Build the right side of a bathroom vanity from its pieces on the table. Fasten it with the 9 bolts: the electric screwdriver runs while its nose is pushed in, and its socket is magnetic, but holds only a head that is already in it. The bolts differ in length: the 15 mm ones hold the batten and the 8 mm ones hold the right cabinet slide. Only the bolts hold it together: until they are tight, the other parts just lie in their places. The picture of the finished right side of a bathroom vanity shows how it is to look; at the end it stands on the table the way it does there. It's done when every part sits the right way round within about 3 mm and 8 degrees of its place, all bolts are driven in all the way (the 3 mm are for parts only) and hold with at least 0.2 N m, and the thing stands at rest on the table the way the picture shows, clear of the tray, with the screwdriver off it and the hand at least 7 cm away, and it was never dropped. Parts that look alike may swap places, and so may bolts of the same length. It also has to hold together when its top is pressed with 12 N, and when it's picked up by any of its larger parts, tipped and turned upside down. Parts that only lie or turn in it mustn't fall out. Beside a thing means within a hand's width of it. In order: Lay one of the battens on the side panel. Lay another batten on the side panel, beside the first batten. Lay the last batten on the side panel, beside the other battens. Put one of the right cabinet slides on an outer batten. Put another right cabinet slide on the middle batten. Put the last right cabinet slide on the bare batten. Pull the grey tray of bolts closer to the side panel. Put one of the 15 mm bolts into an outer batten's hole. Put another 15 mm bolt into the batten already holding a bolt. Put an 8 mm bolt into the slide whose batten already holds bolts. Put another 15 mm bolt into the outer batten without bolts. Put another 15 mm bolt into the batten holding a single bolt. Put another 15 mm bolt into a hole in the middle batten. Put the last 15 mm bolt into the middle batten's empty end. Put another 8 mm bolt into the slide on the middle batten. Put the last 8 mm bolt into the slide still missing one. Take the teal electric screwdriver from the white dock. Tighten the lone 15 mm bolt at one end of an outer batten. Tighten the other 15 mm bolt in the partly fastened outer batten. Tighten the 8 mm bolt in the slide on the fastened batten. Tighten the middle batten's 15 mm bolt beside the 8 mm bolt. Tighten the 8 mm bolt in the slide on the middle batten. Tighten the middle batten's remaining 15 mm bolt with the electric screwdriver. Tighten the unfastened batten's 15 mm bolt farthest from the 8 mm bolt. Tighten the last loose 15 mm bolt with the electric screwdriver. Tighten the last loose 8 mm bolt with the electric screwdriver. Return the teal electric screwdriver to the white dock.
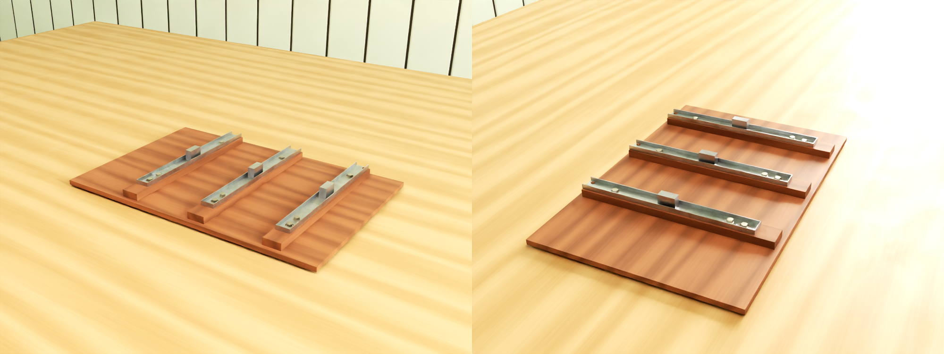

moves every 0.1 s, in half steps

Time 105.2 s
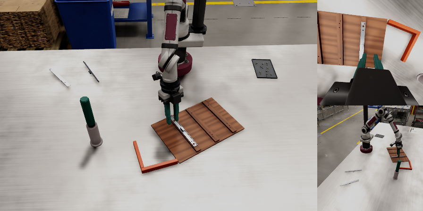C546 R514690415508598484414499449022

R395498519502500505500
R395502523502500505500
R400504528504500506500
R402504533504500506500
R402502537504500506500
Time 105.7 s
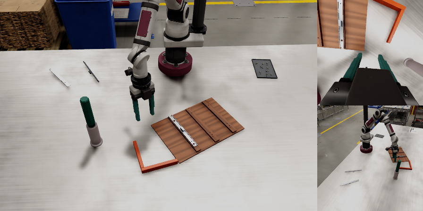C546 R491689421505599486414497449050

R403498545504500506500
R406496548504500506500
R411496552504500506500
R411500557504500506500
R413504562505500504500
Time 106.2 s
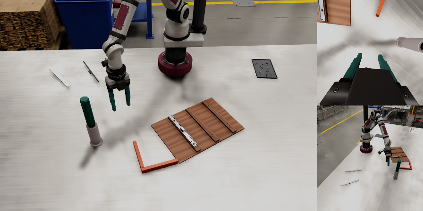C546 R465689434502599488414496449050

R415504567505500504500
R422502572505500504500
R425500574505500504500
R429498576505500502500
R433498577505500502500
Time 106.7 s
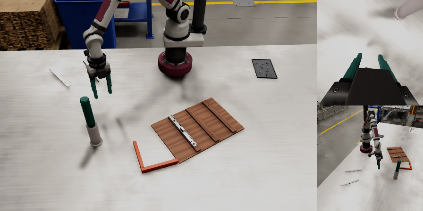C546 R445689453501600491414496449050

R437498582505500502500
R444500587505500502500
R449502591505500502500
R455504592506500501500
R458502593506500501500
